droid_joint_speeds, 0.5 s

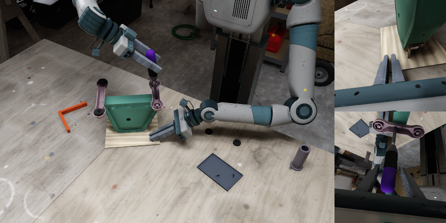R joints 83 40 -78 92 -47 84 -76, 535 -93 346, -45 61 -65, -80 -60 -2, 60. L joints 33 25 -67 100 -155 35 17, 597 -78 22, 50 -69 -53, -81 -59 0, 8. Torso joints 751. Base. Camera 1266 411 976, -61 -38 -70, -54 84 0

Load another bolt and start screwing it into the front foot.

[0.00, 0.00, 0.00, -0.01, 0.00, 0.00, 0.00, 1.00, 0.00, 0.00, 0.00, 0.00, 0.00, 0.00, 0.00, 0.93, 0.000, 0.000, 0.000, 0.000]
